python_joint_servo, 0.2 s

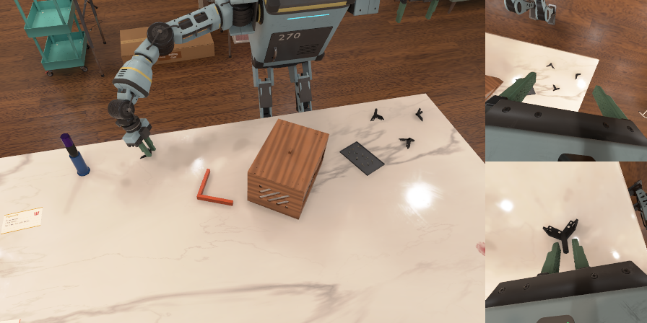R joints 100 78 -104 50 -50 67 80, 416 -685 27, 18 29 -94, -86 52 0, 23. L joints 41 120 17 126 133 -96 39, 297 360 400, 0 0 -100, 0 100 0, 110. Torso joints 407. Base. Camera 1422 -511 1082, -63 12 -76, 20 98 -1
right.servo_j([1.747, 1.361, -1.820, 0.864, -0.869, 1.169, 1.397])
right.gripper.move(0.023)
left.servo_j([0.715, 2.101, 0.301, 2.201, 2.325, -1.672, 0.686])
left.gripper.move(0.110)
torso.move(0.407)
base.move(0.000, 0.000, 0.000)

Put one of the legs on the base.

right.gripper.move(0.015)
